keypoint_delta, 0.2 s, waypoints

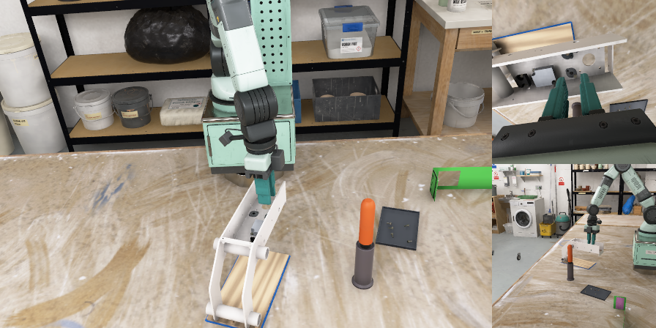R -2 635 863, 4 100 -2, 34 0 94, 22. Camera 1579, -4 54 84, 100 8 0

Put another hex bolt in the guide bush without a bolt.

R517473500490501504481501506
